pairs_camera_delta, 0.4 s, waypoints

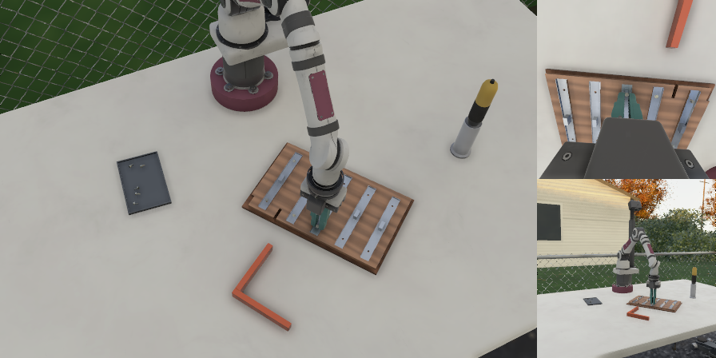R 106 90 1192, 0 56 83, -86 -42 28, 7. Camera 1071, 0 -56 -83

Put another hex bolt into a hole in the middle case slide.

position x=+0 y=+1 z=+0 grip=+4
